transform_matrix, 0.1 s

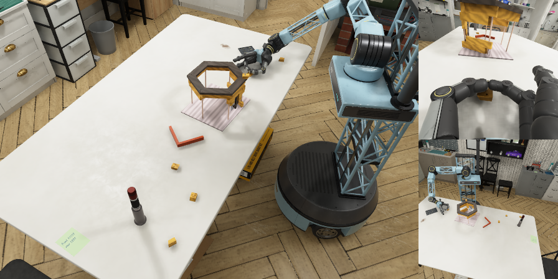R 554 -289 34, 52 82 -22, 85 -52 9, 0, tips 0 -12 158, 30 100 174, 0 10 160, -30 100 174. Base. Camera 581 1306 1154, 9 -67 -73, -99 -13 0
matrix: 0.044 0.851 0.523 0.554 0.236 -0.517 0.823 -0.289 0.971 0.087 -0.224 0.034; gripper: 0.000; thumb: 0.000 -0.012 0.158; index: 0.030 0.100 0.174; middle: 0.000 0.010 0.160; ring: -0.030 0.100 0.174
base: 0.000 0.000 0.000

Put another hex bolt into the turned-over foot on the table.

matrix: 0.044 0.851 0.523 0.556 0.236 -0.517 0.823 -0.290 0.971 0.087 -0.224 0.034; thumb: 0.000 -0.009 0.156; middle: 0.000 0.004 0.157
